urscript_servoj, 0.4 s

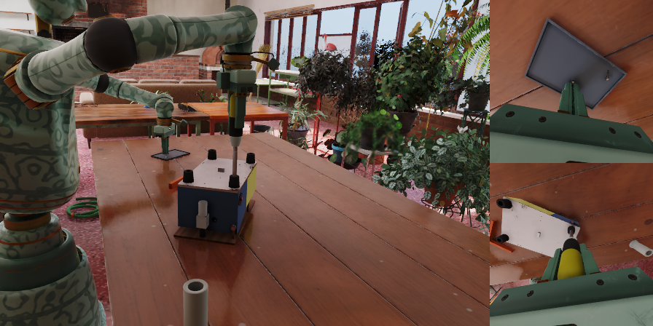R joints 136 62 -113 88 -117 121 -18, 513 -417 299, 1 0 -100, 0 -100 0, 33. L joints 79 61 -86 92 -128 89 -33, 506 377 16, 0 0 -100, -63 -77 0, 2. Torso joints 254. Base. Camera 182 -1217 459, 39 87 -29, 92 -40 4
servoj([2.3699, 1.0823, -1.9809, 1.5297, -2.0334, 2.1124, -0.3143]) # right
rq_move(179) # right
servoj([1.3799, 1.0588, -1.5074, 1.5973, -2.2284, 1.5457, -0.5792]) # left
rq_move(251) # left
set_torso([0.254])
set_base([0.000, 0.000, 0.0000])

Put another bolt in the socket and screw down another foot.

servoj([2.3585, 1.0826, -1.9786, 1.5306, -2.0323, 2.1003, -0.3078]) # right
rq_move(203) # right
rq_move(255) # left
